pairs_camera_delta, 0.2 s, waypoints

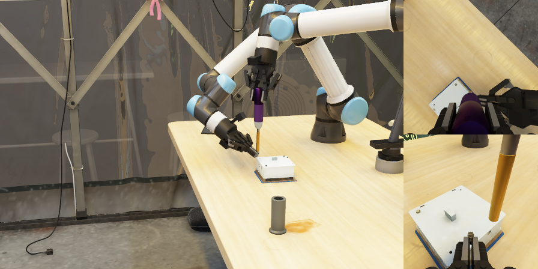R 176 59 1910, 72 60 -36, -58 22 -79, 1. L 191 -134 1813, -17 99 3, -82 -15 55, 32. Camera 656, -1 -96 -27

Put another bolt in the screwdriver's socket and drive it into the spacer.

R: position x=-32 y=-3 z=+37 rotation rx=-5.4 ry=+2.2 rz=-7.6 grip=-1 | L: position x=-22 y=-8 z=+34 rotation rx=+0.2 ry=+0.0 rz=+0.2 grip=-10
